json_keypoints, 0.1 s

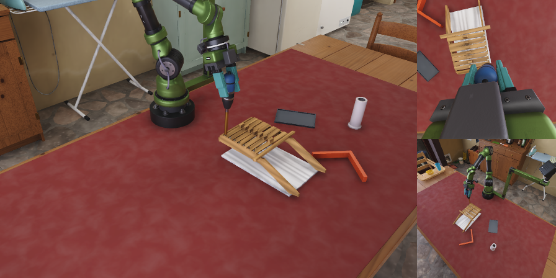R 316 -30 246, 40 -1 -92, 4 -100 2, 40. Camera 985 -755 771, -59 56 -58, 69 73 1
{"arm": {"points": [268.9, -29.2, 356.4, 315.3, 0.2, 245.5, 317.6, -60.1, 246.9]}}

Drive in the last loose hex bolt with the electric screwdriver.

{"arm": {"points": [267.1, -31.6, 355.8, 315.4, -21.4, 245.9, 316.1, -41.7, 246.3]}}
